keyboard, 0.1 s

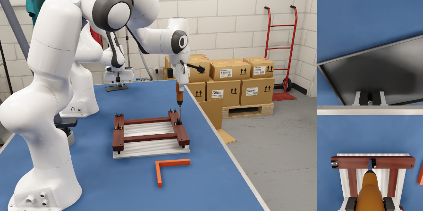R 81 385 1151, 3 100 0, 11 0 -99, 35. L -290 600 1863, 0 100 0, -100 0 -6, 6. Camera 618, -1 38 93, 100 3 0

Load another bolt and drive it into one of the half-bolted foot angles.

R> x35 L> s2 x6
